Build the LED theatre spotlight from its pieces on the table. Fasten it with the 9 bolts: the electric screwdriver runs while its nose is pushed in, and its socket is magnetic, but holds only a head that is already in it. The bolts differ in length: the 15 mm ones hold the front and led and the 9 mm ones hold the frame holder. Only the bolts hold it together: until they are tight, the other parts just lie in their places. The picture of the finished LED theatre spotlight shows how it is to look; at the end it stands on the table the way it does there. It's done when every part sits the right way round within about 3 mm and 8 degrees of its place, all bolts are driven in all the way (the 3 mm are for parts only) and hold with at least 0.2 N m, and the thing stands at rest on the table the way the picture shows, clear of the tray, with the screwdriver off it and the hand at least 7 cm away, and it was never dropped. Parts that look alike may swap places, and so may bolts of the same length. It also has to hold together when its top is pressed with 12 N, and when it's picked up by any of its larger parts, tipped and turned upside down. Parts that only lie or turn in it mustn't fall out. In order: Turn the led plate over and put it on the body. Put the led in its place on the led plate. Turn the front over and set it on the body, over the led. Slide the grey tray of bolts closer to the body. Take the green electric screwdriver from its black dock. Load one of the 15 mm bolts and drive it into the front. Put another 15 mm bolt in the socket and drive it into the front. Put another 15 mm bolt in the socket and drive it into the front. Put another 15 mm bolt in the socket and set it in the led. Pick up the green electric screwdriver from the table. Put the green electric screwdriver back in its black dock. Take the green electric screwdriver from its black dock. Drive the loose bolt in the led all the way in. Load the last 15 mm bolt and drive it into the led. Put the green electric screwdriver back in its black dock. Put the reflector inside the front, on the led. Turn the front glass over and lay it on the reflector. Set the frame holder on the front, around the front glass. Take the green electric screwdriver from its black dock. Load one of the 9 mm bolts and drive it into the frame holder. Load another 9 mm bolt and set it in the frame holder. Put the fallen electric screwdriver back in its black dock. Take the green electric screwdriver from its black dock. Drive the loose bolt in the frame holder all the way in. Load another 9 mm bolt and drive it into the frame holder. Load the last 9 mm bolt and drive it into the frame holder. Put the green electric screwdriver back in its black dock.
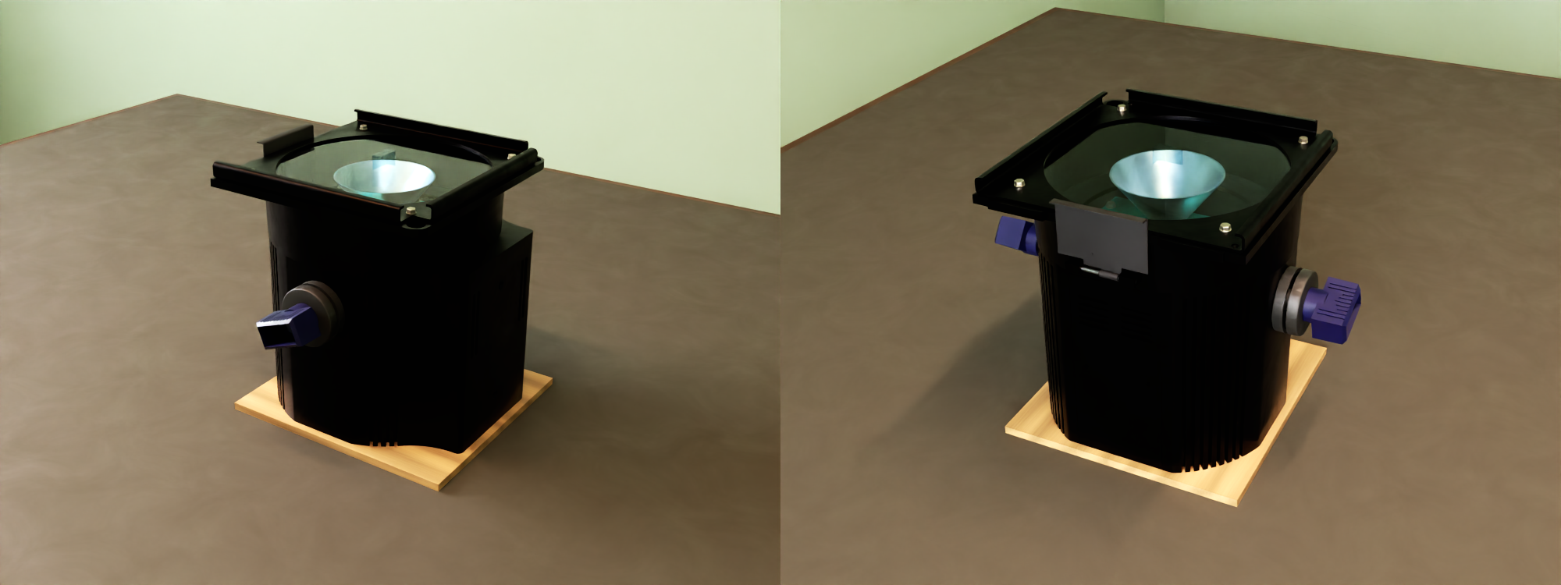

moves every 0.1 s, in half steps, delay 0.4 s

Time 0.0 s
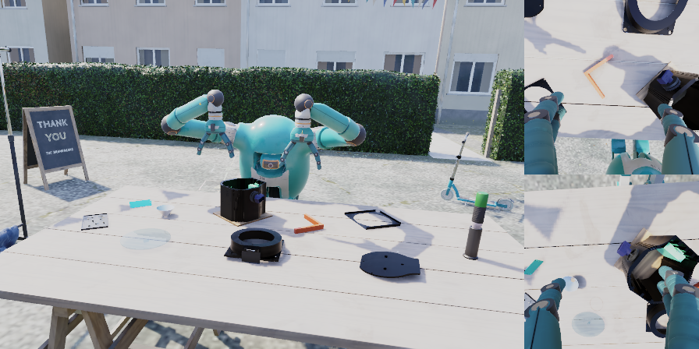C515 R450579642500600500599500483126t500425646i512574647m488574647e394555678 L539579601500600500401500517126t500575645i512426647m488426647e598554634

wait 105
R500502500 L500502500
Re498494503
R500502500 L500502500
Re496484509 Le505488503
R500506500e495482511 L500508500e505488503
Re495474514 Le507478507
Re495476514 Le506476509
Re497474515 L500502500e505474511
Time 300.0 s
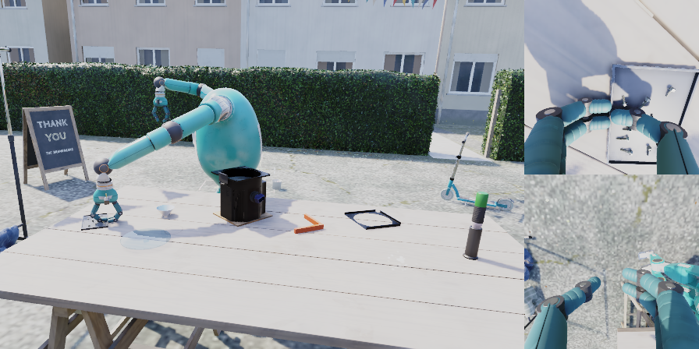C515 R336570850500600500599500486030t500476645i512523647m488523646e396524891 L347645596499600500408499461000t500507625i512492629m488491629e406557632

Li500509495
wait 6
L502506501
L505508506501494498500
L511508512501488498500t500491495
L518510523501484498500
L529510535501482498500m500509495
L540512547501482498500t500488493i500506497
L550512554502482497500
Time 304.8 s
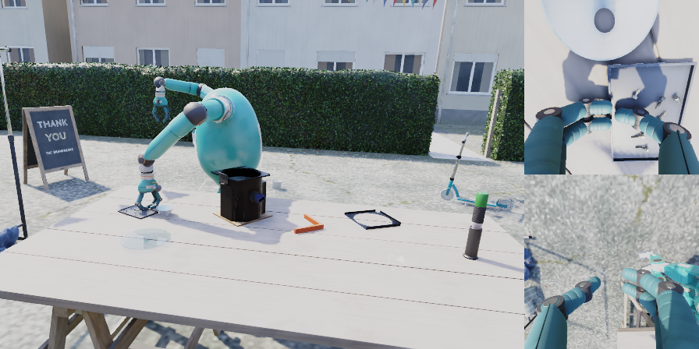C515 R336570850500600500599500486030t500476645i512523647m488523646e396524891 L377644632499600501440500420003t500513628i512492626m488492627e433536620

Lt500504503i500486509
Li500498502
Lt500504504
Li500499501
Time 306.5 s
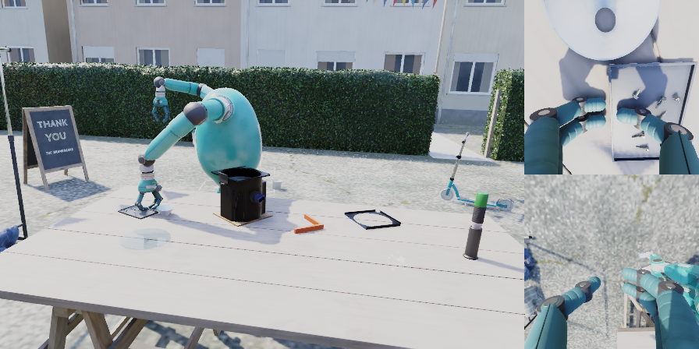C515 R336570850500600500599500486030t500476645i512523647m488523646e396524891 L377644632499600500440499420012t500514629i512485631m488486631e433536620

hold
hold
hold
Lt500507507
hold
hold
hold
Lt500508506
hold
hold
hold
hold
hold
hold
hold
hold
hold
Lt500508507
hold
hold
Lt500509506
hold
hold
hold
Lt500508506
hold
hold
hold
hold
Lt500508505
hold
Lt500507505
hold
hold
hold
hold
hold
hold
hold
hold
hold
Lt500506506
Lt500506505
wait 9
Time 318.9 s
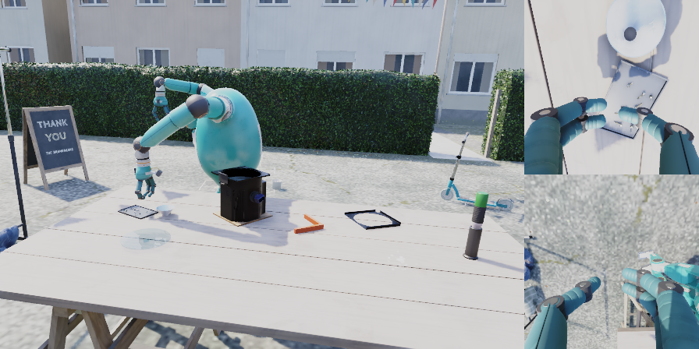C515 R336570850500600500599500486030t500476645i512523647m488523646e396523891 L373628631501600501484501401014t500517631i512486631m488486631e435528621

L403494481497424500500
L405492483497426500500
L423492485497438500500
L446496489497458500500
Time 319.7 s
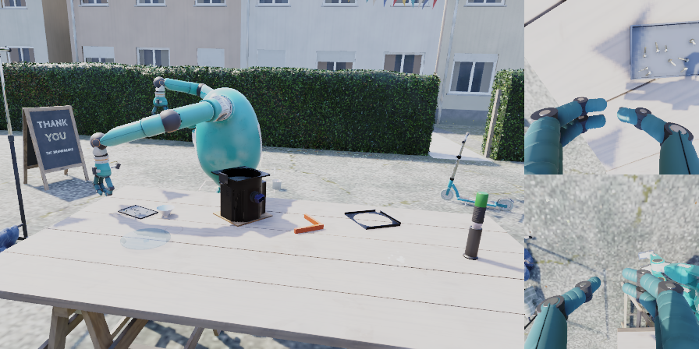C515 R336570849500600500599500486030t500476645i512523647m488523646e396523891 L333625623502600501580499440012t500515630i512486631m488486631e405545630

hold
hold
hold
hold
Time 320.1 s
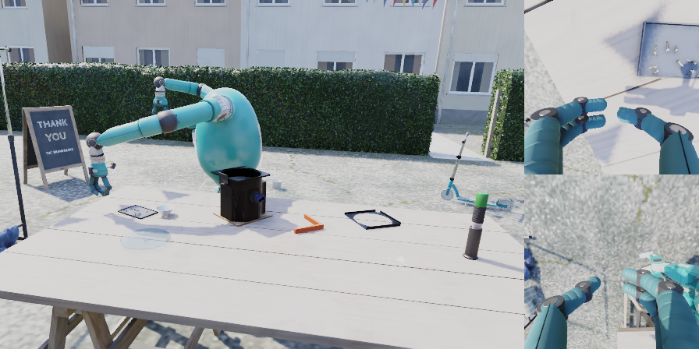C515 R336570849500600500599500486030t500476645i512523647m488523646e396523891 L330625623502600501584499446012t500515630i512486631m488486631e401546633

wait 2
B495498500
B483492501
B469486503
B460481504
B458481504
B465484503
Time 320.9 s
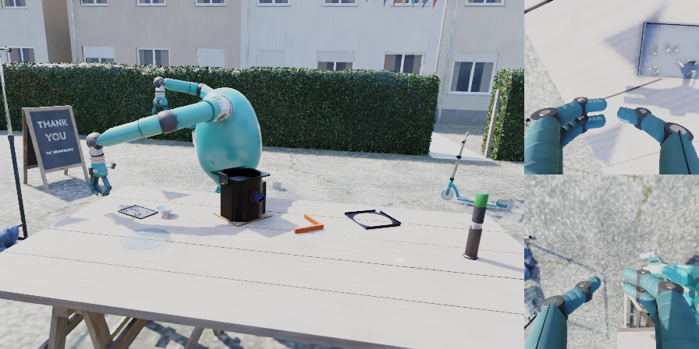C515 R336570850500600500599500486030t500476645i512523647m488523646e397524892 L331626623502600501584499446012t500515630i512486631m488486631e401546633

B479491501
hold
L493506495
hold
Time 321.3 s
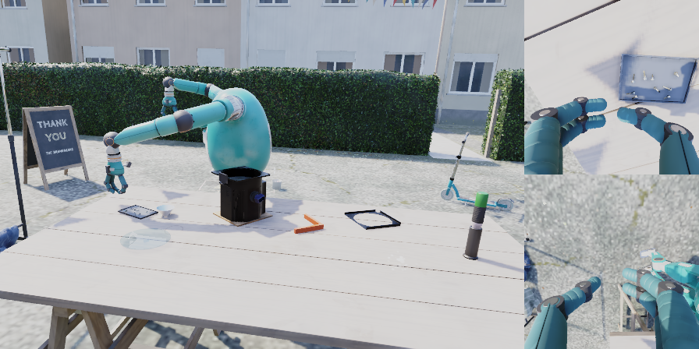C515 R351570858500600500599500487030t500476645i512523647m488523646e410523900 L348625631501600501585499447012t500515630i512486631m488486631e418546641

hold
hold
hold
hold
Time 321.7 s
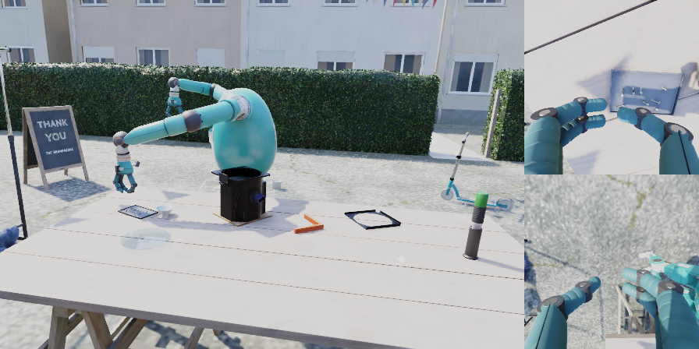C515 R355570860500600500599500487030t500476645i512523647m488523646e415524902 L353625633501600501585499447012t500515630i512486631m488486631e423546644

hold
hold
hold
hold
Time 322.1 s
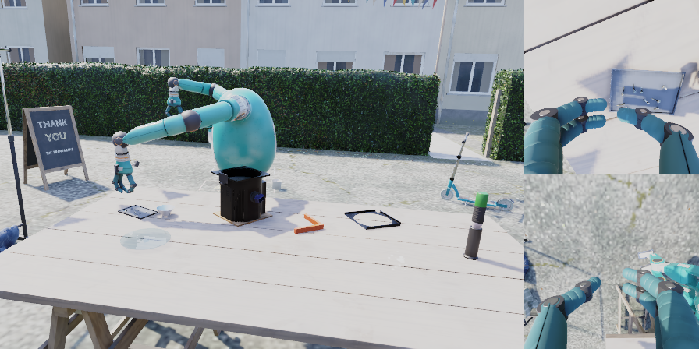C515 R355570860500600500599500487030t500476645i512523647m488523646e415523902 L353625633501600501585499447012t500515630i512486631m488486631e423546644

hold
hold
hold
hold
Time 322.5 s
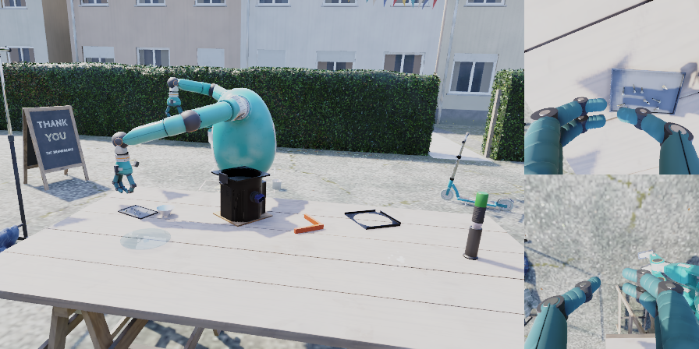C515 R355570860500600500599500487030t500476645i512523647m488523646e415524902 L353625633501600501585499447012t500515630i512486631m488486631e423546644

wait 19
L496514499499500504500
L496536499
L498548499499502502500
L498546499499502502500
L498534499
L501522498
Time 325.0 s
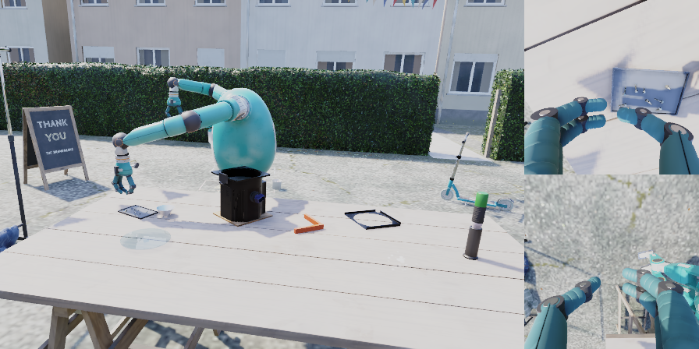C515 R355570860500600500599500487030t500476645i512523647m488523646e415523902 L352627633500600500585500447012t500515630i512486631m488486631e423546644

L500510500
hold
hold
L500500500
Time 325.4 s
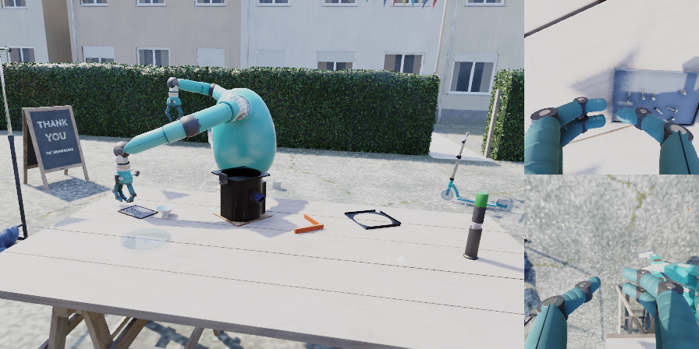C515 R355570860500600500599500487030t500476645i512523647m488523646e415524902 L352636633499600500584501446012t500515630i512486631m488486631e422551646

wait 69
L495504494
L489510485
L488518482
L492522487
L496522492
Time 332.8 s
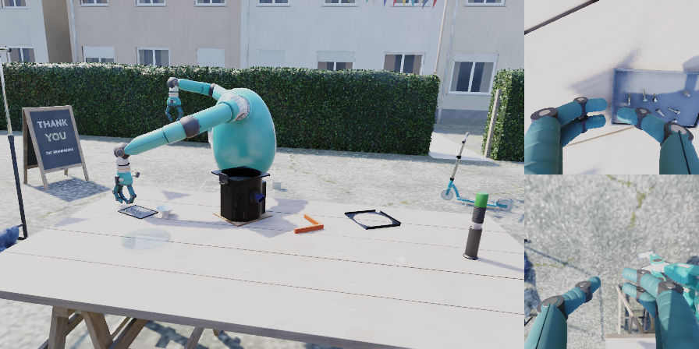C515 R355570860500600500599500487030t500476645i512523647m488523646e415524902 L352637633499600500584501446012t500515630i512486631m488486631e421552646

L500520497
L502518501
L502512501
L500508500
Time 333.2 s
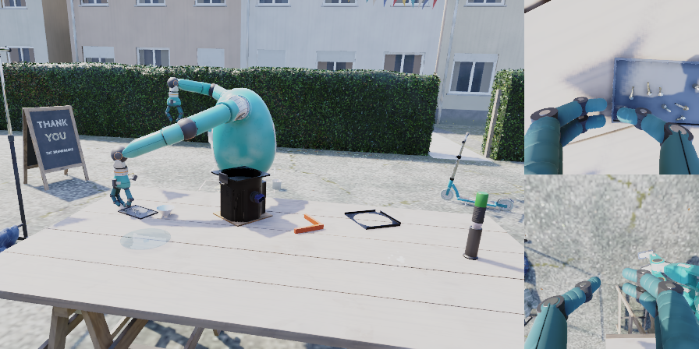C515 R355570860500600500599500487030t500476645i512523647m488523646e415524902 L350640630499600500584501446012t500515630i512486631m488486631e418555649

hold
hold
hold
hold
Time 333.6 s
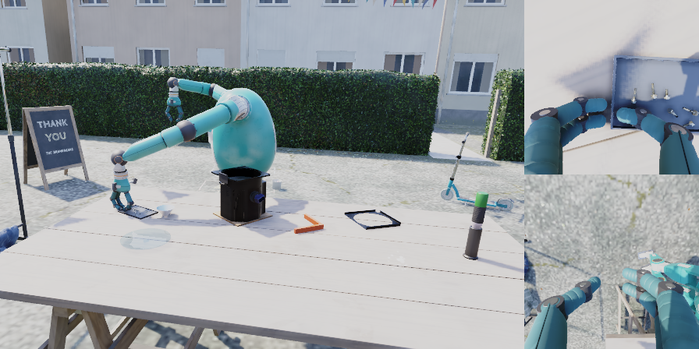C515 R355570860500600500599500487030t500476645i512523647m488523646e415524902 L350644629499600500584501446012t500515629i512486631m488486631e417558651

hold
Lt500501502
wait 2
Lt500501501i500501499
L499508502t500497499i500504498m500503498
Lt500494497i500506497m500506497
Lt500490495i500509495m500509495
L499506502t500490495i500509495m500510495
Lt500492497i500507497m500508497
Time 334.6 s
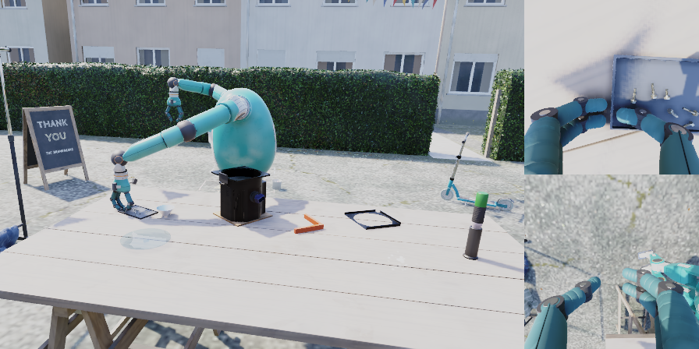C515 R355570860500600500599500487030t500476645i512523647m488523646e415524902 L350644629499600500584501446011t500515628i512487630m488486631e417558651

Lt500492497i500507497
Li500508497
Lt500491496i500509496m500508497
Lt500490495
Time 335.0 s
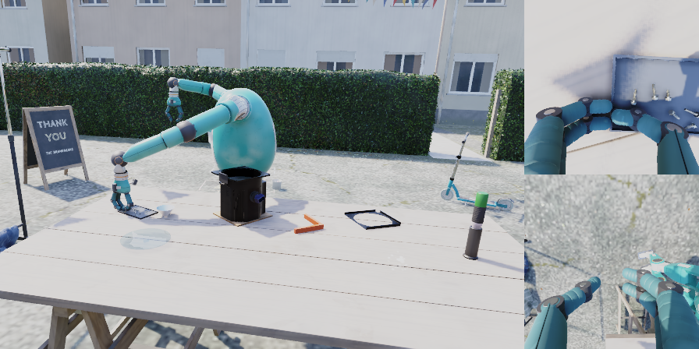C515 R355570860500600500599500487030t500476645i512523647m488523646e415524902 L350645629499600500584501446000t500508625i512492628m488492627e416558651

Lm500508496
Li500509495
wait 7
L498506503
L495506507500504500500
L488506514500508500500
L479506527500512500500
L466506542502516501500
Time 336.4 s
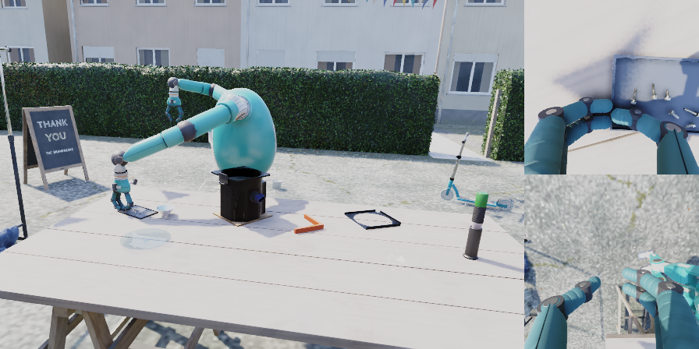C515 R355570860500600500599500487030t500476645i512523647m488523646e415524902 L350644629499600500584501446000t500508626i512493629m488493629e417558651

L453506557503520500500
L445506564502520501500
L448506564502520501500i500505497
L454508558503516502500m500503499
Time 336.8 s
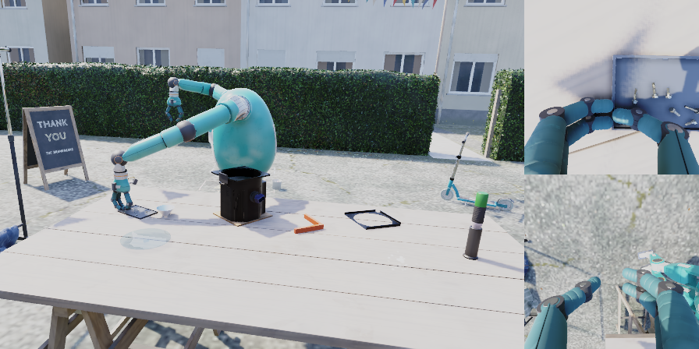C515 R355570859500600500599500487030t500476645i512523647m488523646e415524902 L349644630499600499581500442000t500510628i512494628m488495628e416558652

L466508542t500487494i500502500m500502500
L487502518500504500500i500503500
L495502511i500504499m500503499
Lt500488493i500505498m500504498
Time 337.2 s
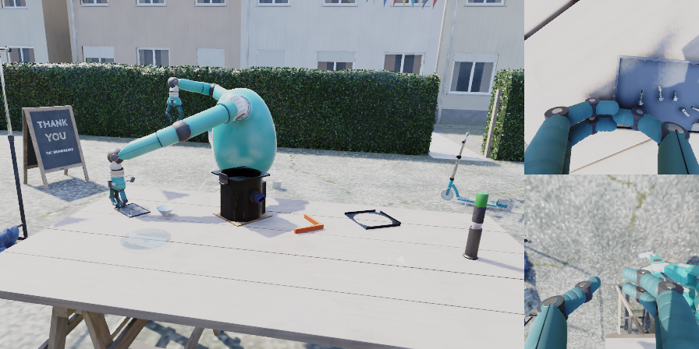C515 R355570860500600500599500487030t500476645i512523647m488523646e415524902 L341644639499600499573500432000t500509627i512500625m488499625e410559657

Lm500505498
hold
Lt500488493i500506498
hold
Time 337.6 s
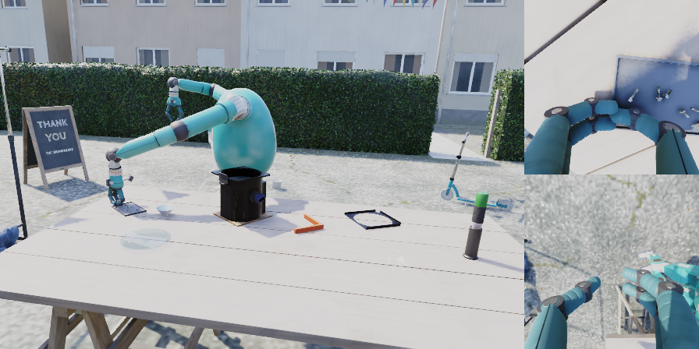C515 R355570860500600500599500487030t500476645i512523647m488523646e415524902 L339644642499600500571500430000t500507627i512499626m488499626e407559660

Lm500505497
L494506508i500506497m500506497
L497506505t500487492
L496510502t500489493i500505498m500504498
Lt500496496i500498500m500498500
Lt500505501i500490503m500490503
Lt500509502i500488503m500488503
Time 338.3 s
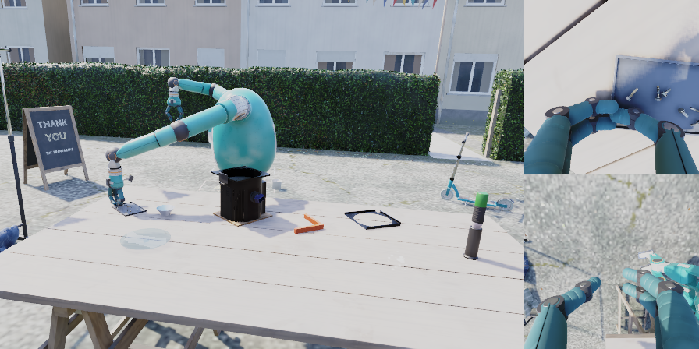C515 R355570860500600500599500487030t500476645i512523647m488523646e415524902 L339643642499600500572500430000t500507628i512499627m488499627e407559660

Li500486504m500487504
Lt500506501i500487504m500488504
Li500495502m500492503
L503506500t500504502m500498501
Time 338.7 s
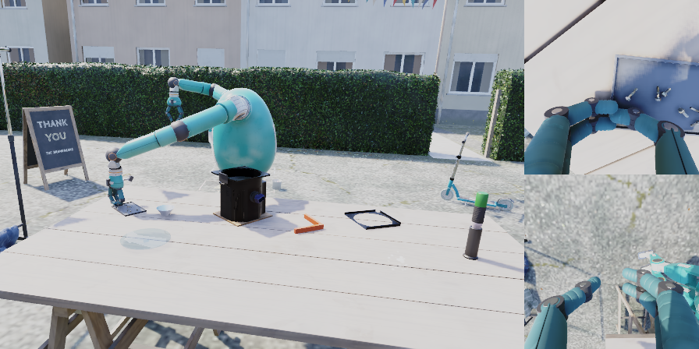C515 R355570860500600500599500487030t500476645i512523647m488523646e415524902 L339644642499600500571501430000t500507627i512498626m488498626e407559660

Lt500504503i500502500m500501500
hold
Lt500504504
Lt500504504m500501500
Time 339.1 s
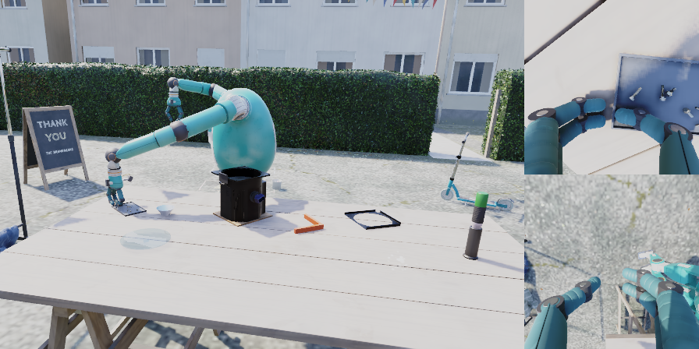C515 R355570860500600500599500487030t500476645i512523647m488523646e415524902 L338644642499600500571501430012t500513628i512484630m488484631e407560661

hold
Lt500505504
hold
hold
Lt500505504
hold
hold
hold
Lt500506505
hold
hold
hold
hold
hold
hold
hold
hold
hold
hold
hold
hold
hold
hold
Lt500506504
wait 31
Lt500505504
hold
hold
hold
hold
hold
hold
hold
hold
hold
hold
hold
hold
Lt500504503
hold
hold
hold
hold
hold
hold
hold
hold
hold
hold
hold
hold
hold
hold
Lt500504503
hold
hold
hold
hold
hold
hold
hold
hold
hold
hold
hold
hold
hold
hold
hold
hold
hold
hold
hold
hold
hold
hold
hold
hold
Lt500504502
hold
hold
Lt500504503
hold
hold
hold
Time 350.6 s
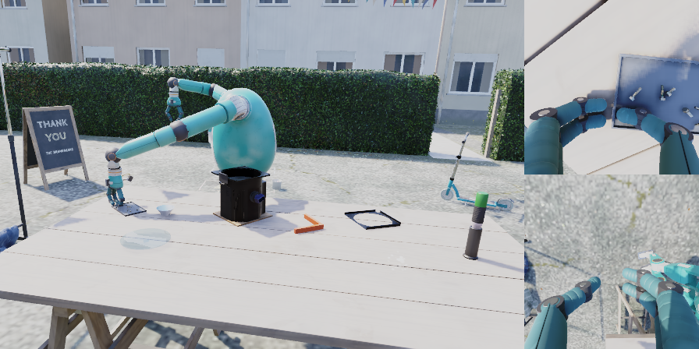C515 R355570860500600500599500487030t500476645i512523647m488523646e415524902 L338644642499600500571501430012t500515629i512486630m488486631e407560661

hold
hold
hold
Lt500504504
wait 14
L504506498
L504494498
L507484497501504498500
L511474498500518500500
L522472500500542500500t500498498
L541478497500572500500t500497497
L554484496500594500500
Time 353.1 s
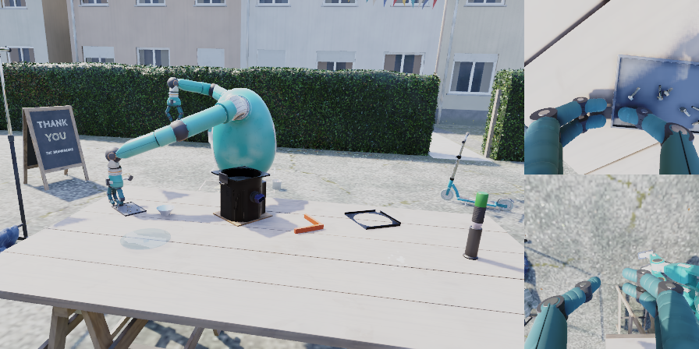C515 R355570860500600500599500487030t500476645i512523647m488523646e415524902 L339643642499600500571500430015t500518632i512486630m488486631e407559660

L555486494500604500500t500498499
L555486494500606500500
L554484496501604498500
L554484496500600497500
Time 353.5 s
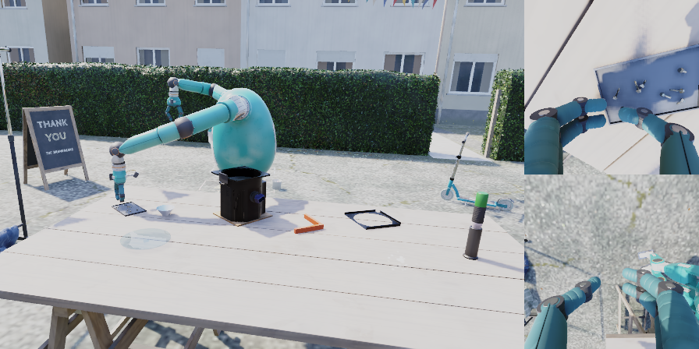C515 R355570860500600500599500487030t500476645i512523647m488523646e415523902 L345637642499600500537500407014t500517630i512486630m488486631e414554652

L546494498500588500500
L536506498500568500500
L520520499501536498500
L506526499501512498500
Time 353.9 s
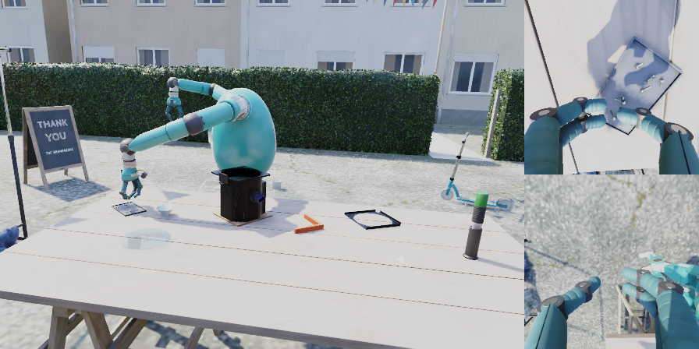C515 R355570860500600500599500487030t500476645i512523647m488523646e415523902 L357634641499600500461499408012t500515630i512486630m488486631e426549642

L500518500
hold
hold
hold
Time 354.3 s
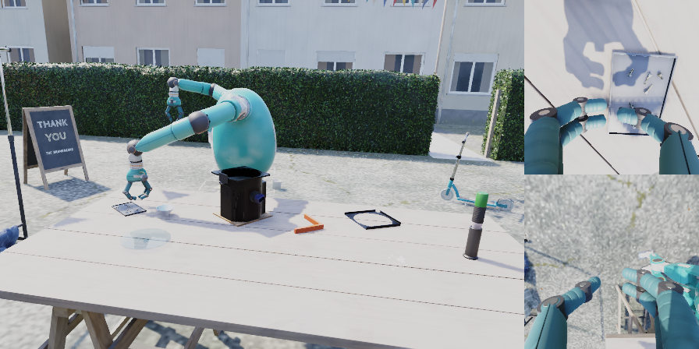C515 R355570860500600500599500487030t500476645i512523647m488523646e415523902 L363636641499600500427499431012t500515630i512486630m488486631e432546639

hold
hold
hold
hold
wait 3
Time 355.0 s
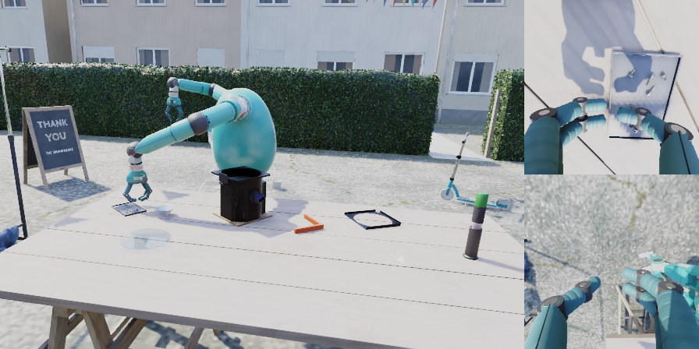C515 R355570860500600500599500487030t500476645i512523647m488523646e415523902 L363637640499600501427500431012t500515630i512486630m488486631e432548639

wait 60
L500504500
L500512500
L500518500
L500522500
L500522500
L500520500
L500516500
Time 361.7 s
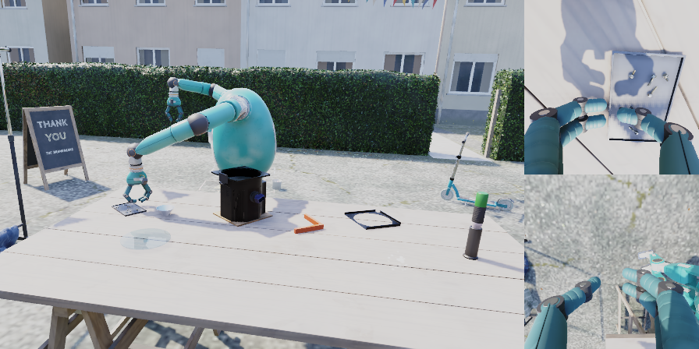C515 R355570860500600500599500487030t500476645i512523647m488523646e415524902 L363639640499600501427500431012t500515630i512486630m488486631e432548640

L500512500
L500508500
hold
hold
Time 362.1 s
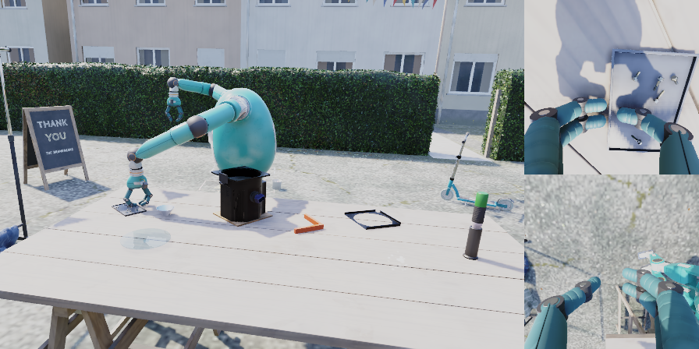C515 R355570860500600500599500487030t500476645i512523647m488523646e415524902 L363643641499600501427500431012t500515630i512486630m488486631e431551640

hold
Lt500501502
hold
Lt500502502
hold
Lt500500502i500502500m500503500
L502506501t500499500i500502499m500502499
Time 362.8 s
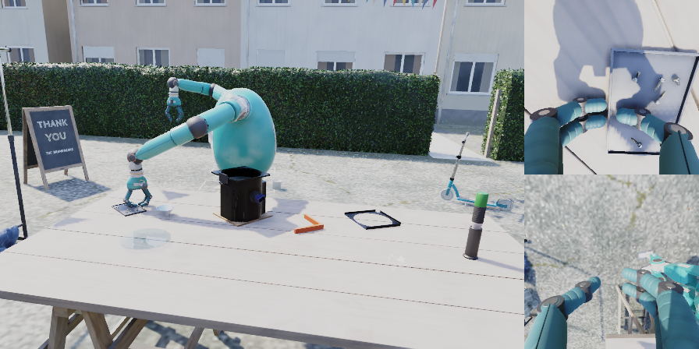C515 R355570860500600500599500487030t500476645i512523647m488523646e415524902 L363644640499600500427499431011t500514628i512486630m488486631e430552641

L502508501t500495498i500505498m500505498
L503510502t500491495i500508496m500507496
Lt500489494i500510495m500510495
Lt500492496
Lt500493498i500508497m500508497
Lt500492497
Li500509496m500509496
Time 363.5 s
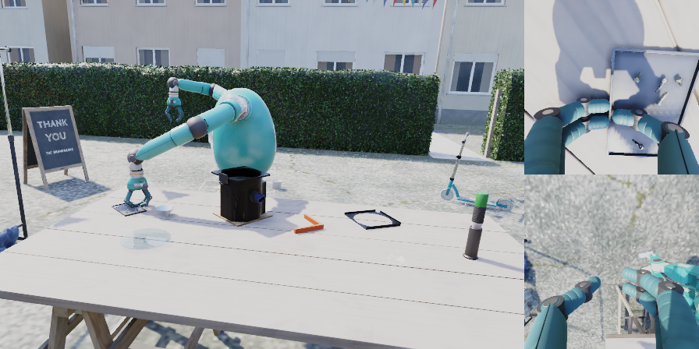C515 R355570860500600500599500487030t500476645i512523647m488523646e415524902 L363645641499600500427499431000t500508625i512491628m488491628e430552641

Lt500491496i500510495m500510495
hold
hold
hold
hold
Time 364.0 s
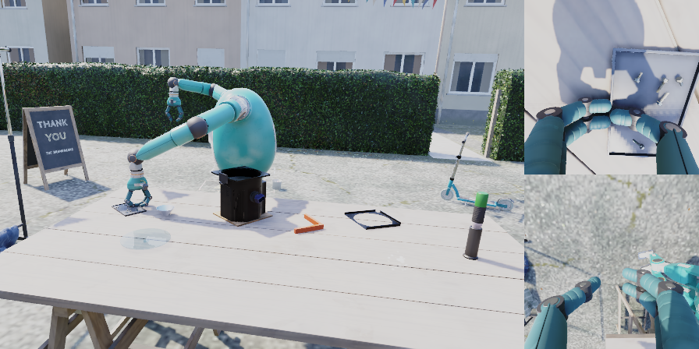C515 R355570860500600500599500487030t500476645i512523647m488523646e415524902 L363645641499600501427499431000t500507626i512491629m488491629e430552641

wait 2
L502506501
L507508505
L514508512
L526508523
L540510537t500490494i500508495
L555514550
L564516559i500504498m500504498
L564512559m500501500
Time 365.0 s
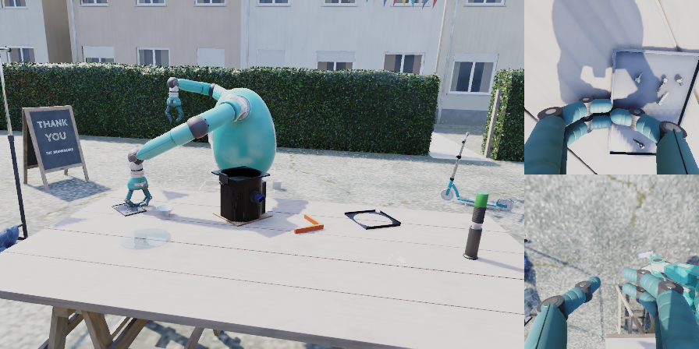C515 R355570860500600500599500487030t500476645i512523647m488523646e415524902 L363644641498600500427499431000t500508627i512493629m488493629e431552640

L564506559t500487494i500502500m500502500
L565506557t500486493i500503499m500503499
L562508555
L559510556t500486492i500504498m500504498
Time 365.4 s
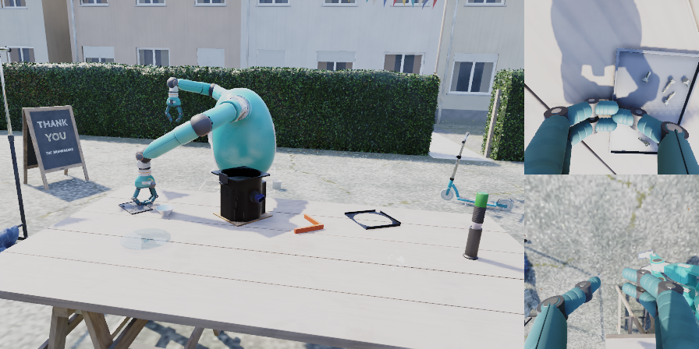C515 R355570860500600500599500487030t500476645i512523647m488523646e415524902 L370644648497600499427497431000t500510627i512499625m488500625e436548637

L560510557
L563508556m500505498e512496496
L563510556i500504498
L558510553
